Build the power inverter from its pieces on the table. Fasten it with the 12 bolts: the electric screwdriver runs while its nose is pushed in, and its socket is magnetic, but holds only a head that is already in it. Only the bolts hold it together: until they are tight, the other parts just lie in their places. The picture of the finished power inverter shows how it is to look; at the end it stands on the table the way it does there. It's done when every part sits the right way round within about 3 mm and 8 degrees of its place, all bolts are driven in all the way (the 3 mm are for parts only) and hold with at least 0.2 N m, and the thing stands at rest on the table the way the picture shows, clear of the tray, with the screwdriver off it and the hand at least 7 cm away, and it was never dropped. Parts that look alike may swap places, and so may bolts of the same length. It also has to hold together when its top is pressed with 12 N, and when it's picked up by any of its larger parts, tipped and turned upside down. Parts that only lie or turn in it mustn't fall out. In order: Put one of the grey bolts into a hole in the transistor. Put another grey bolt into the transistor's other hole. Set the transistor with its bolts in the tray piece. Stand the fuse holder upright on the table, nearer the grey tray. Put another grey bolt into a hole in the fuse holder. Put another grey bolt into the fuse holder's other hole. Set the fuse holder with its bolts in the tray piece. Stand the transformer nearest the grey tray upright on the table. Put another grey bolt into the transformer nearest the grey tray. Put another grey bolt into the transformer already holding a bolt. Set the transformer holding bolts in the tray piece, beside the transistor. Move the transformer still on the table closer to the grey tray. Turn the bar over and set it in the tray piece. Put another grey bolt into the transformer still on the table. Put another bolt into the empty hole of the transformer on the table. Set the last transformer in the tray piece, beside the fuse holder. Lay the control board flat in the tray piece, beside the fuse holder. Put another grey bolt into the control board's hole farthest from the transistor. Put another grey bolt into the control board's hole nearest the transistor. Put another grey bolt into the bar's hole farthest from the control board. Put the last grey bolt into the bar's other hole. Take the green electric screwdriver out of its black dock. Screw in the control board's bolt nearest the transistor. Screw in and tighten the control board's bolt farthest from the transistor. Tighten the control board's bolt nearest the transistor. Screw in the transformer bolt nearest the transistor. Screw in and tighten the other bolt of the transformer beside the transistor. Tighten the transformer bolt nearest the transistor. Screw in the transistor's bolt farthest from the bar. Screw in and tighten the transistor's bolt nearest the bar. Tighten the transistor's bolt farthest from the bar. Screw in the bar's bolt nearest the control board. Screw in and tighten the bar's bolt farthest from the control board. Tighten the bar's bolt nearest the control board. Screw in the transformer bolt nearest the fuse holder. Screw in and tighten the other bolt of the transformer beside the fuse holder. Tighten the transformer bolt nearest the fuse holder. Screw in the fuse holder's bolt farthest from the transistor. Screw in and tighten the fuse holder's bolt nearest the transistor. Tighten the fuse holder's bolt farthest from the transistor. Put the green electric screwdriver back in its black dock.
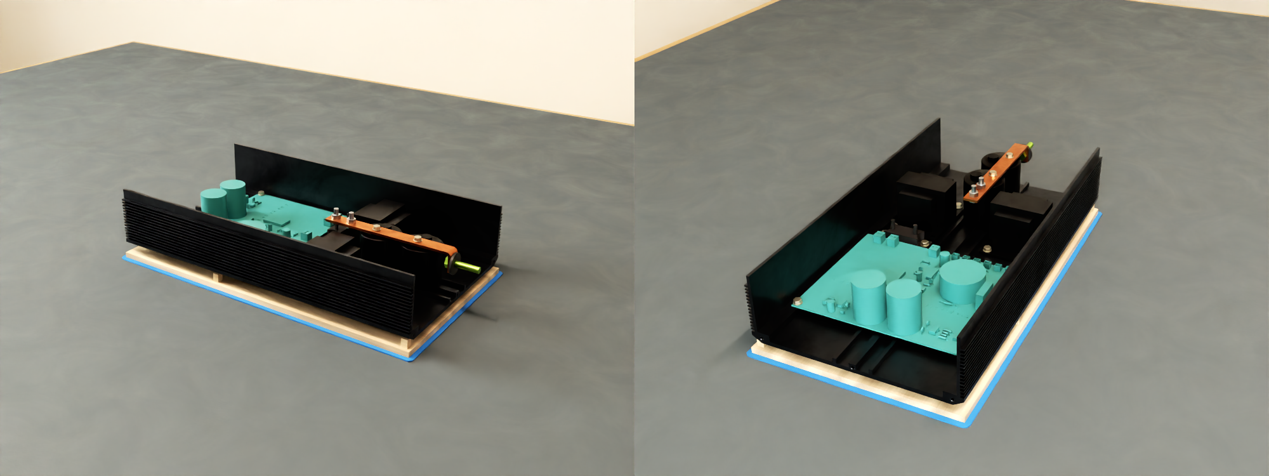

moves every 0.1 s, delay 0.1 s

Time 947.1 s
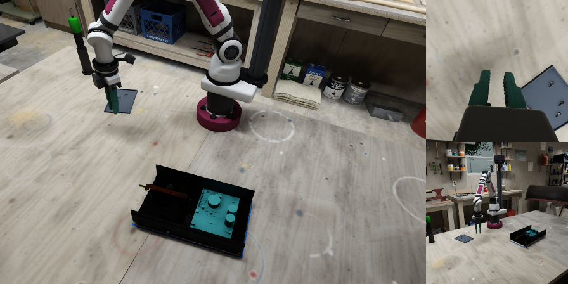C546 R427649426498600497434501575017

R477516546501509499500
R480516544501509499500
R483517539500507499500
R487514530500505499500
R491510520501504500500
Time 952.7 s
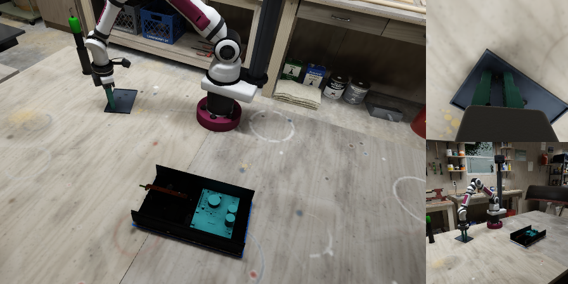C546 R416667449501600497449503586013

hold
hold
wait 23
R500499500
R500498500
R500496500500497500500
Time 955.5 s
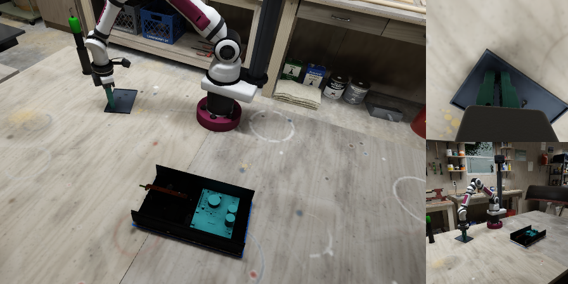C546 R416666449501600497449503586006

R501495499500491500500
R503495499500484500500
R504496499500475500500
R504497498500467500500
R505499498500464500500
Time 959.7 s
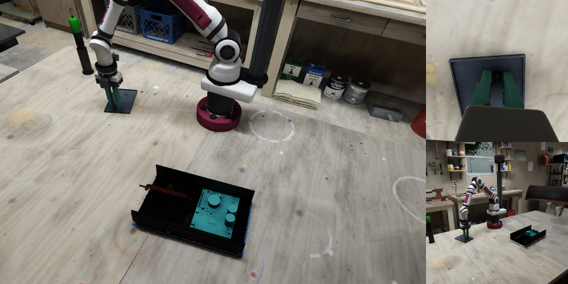C546 R420665448504600500401504515016

R501493497514493490500
R501495495520492488500
R500497495526492487500
R499497495531492489500
R499497495534494494500
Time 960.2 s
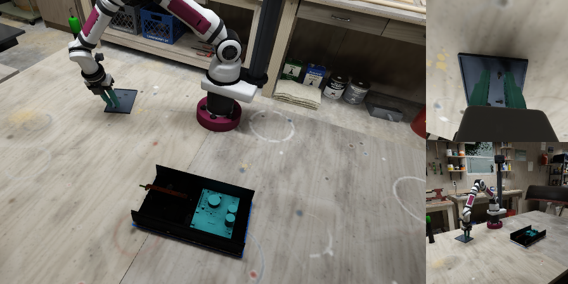C546 R420662446522591534402521507017

R499498495535495498500
R499499495535496502500
R499500495534497506500
R499500496530498509500
R499500496525499510500
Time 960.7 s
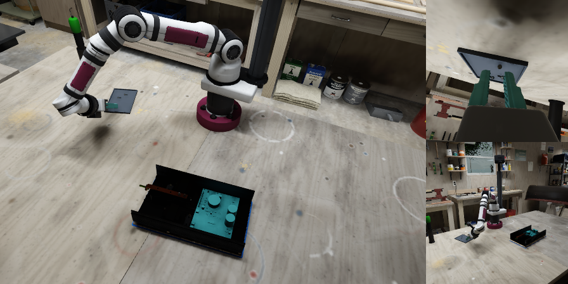C546 R420661443518554582402515512017

R500501497517499508500
R500501498510500505500
R500500500505500503500
hold
hold
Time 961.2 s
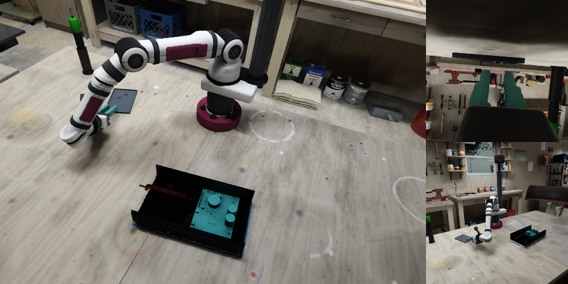C546 R419661442513535593401501514017

hold
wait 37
R500501501500500500496
R500501502
R501502505500501500500
R501503508500502500500
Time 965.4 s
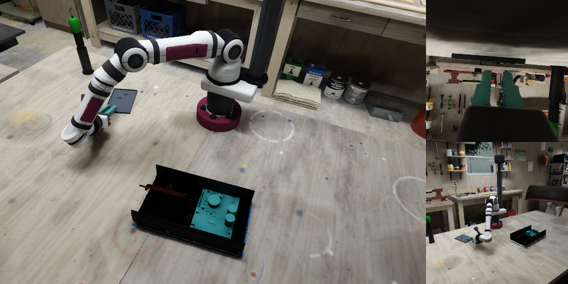C546 R420662443513535593401501514013

R501504509500503500500
R501505510500503500500
R501505509500502500500
R501504507
R500504505
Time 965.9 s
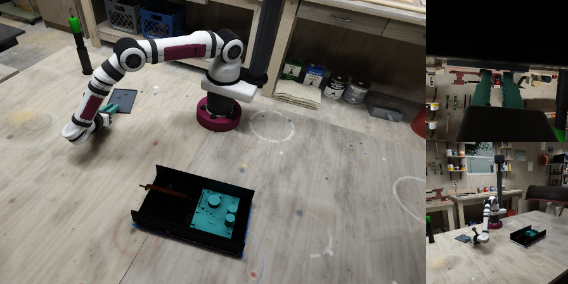C546 R420664448517535592402501518013

R500503503
R500501502
hold
R500500500
R500500500500501500487
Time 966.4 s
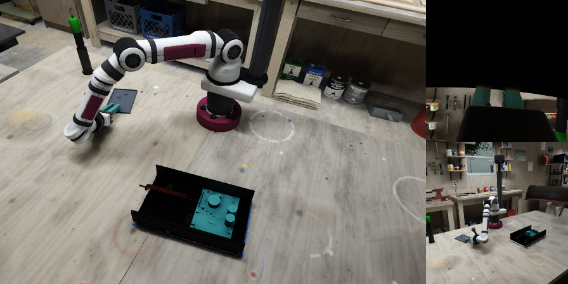C546 R420665449517535592402501518013

hold
R500500500500500500500
hold
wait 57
R500499500
R500497500
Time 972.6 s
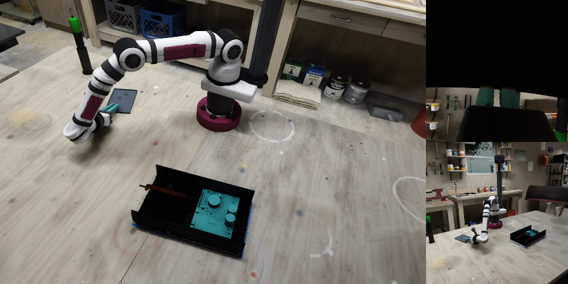C546 R420665449518535592402501518006

R501494497499500502500
R502490492498501508500
R503486484497502514500
R505485475495504522500
R507485467492505528500
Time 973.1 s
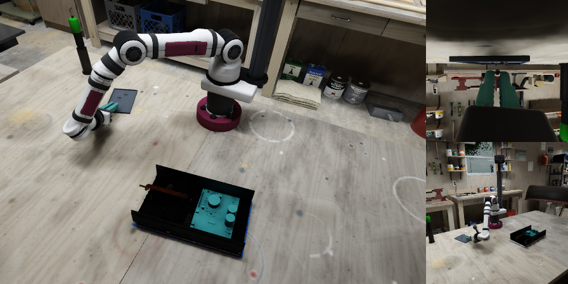C546 R421660444513541590403486520006

R510486462490507531500
R513487459488509533500
R516488458486512533500
R518488458485513532500
R520488457483515531500
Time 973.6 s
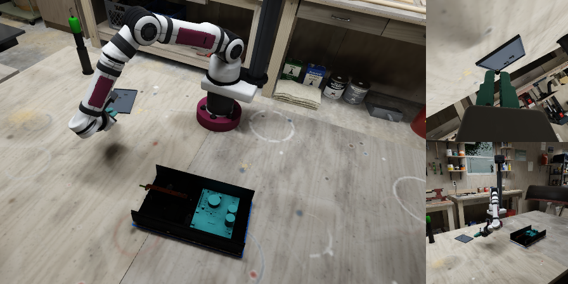C546 R427653422495560580430441541006

R523489456481518530500
R525490457480520528500
R527491458479521525500
R530491458478523523500
R533491458478526521500
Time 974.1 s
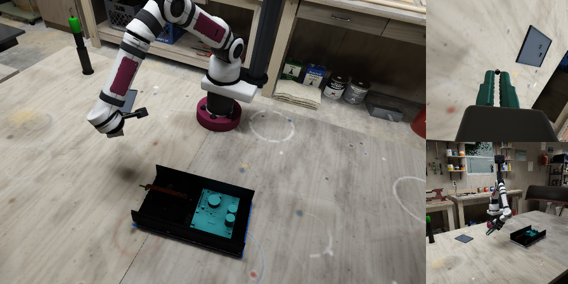C546 R439648399482578560485438577006

R536492460478528518500
R538494462478529515500
R540495463478531512500
R542496463479533509500
R545496465481534506500
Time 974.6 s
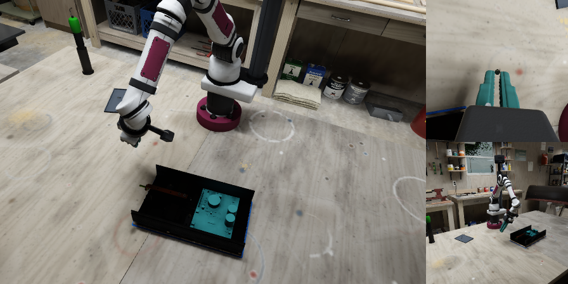C546 R458643379481591537545475586006

R547498468483535503500
R549500471484536500500
R551501473487537498500
R552502475490538496500
R551504479493537494500
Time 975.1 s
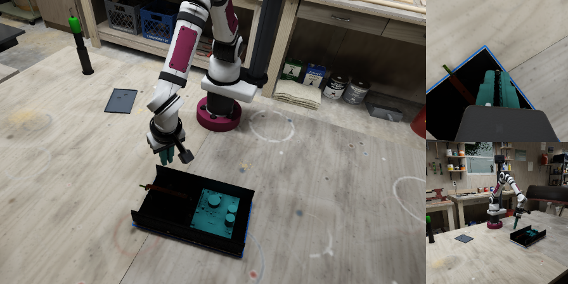C546 R483642363494598520590496543006

R547509483496534494500
R540516488498528494500
R528523492499520495500
R516525495499512496500
R506521497
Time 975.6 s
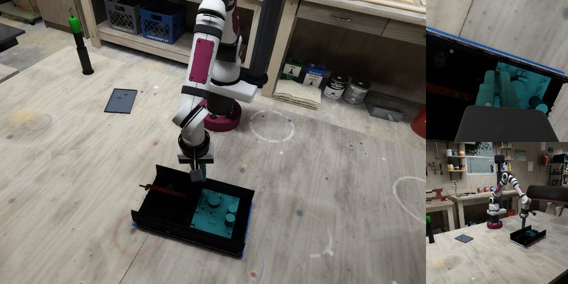C546 R503650357511598514599490495006

R501514499
R500507500500500500500
hold
hold
hold
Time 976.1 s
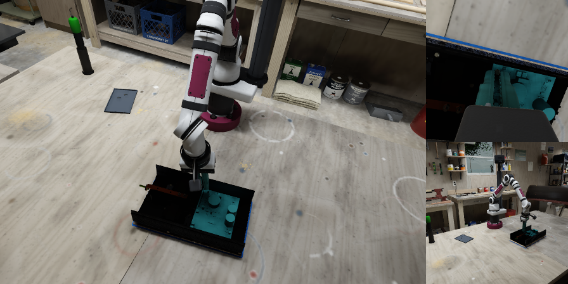C546 R504655356512598513599489492006

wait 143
R500502501
R500504501
R500507502
R500509502
R500508502
R500506502
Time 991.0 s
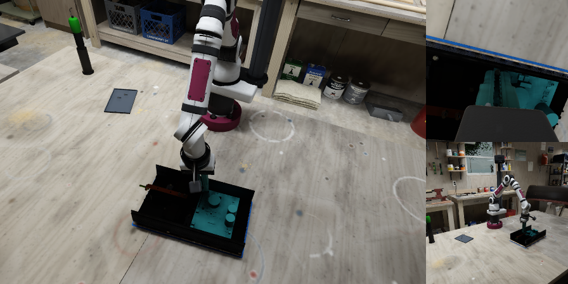C546 R504659357512598514599489492006

R500504501
R500502500
R500501500
R499501500
R500501500
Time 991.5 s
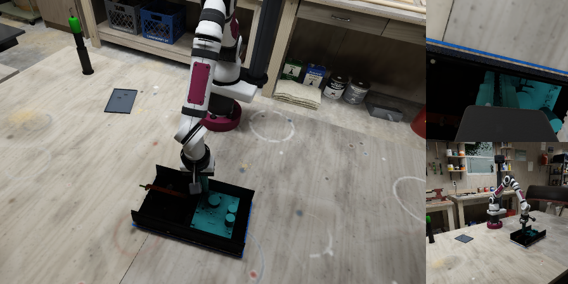C546 R504660357512598513599489492006

R501502500
R502502500
R502502501
hold
R500502502
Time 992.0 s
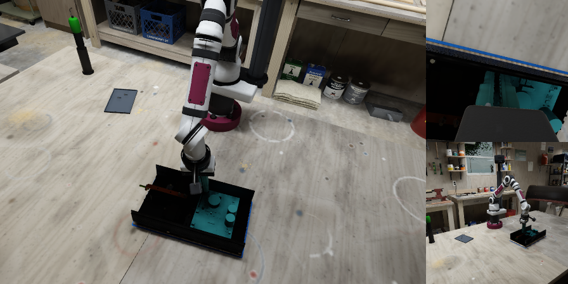C546 R504660357512598513599489493006

R499502501
hold
hold
R500502500
R501502500
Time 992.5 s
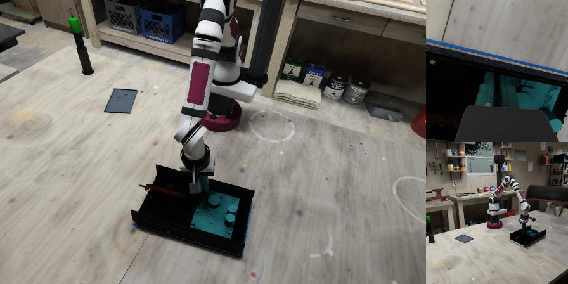C546 R504660358513598513599488492006

R502502501
R501502501
R500502501
R499502501
R498502501
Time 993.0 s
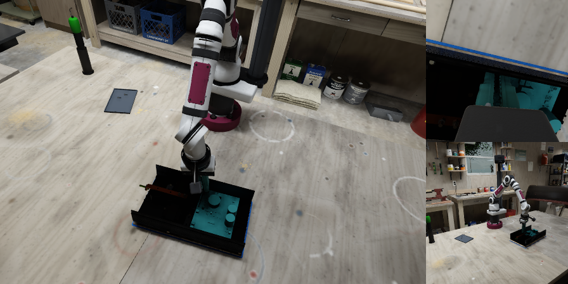C546 R504660358513598513599488492006

R499503500
R501503500
hold
hold
hold
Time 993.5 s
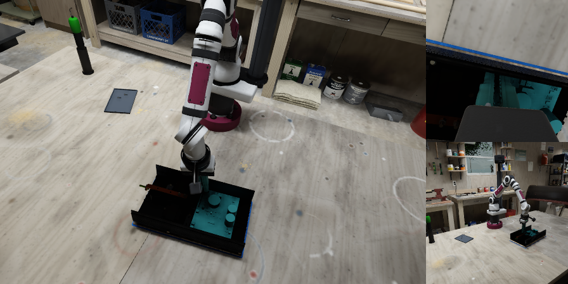C546 R504660358512598514599489492006

hold
hold
hold
hold
hold
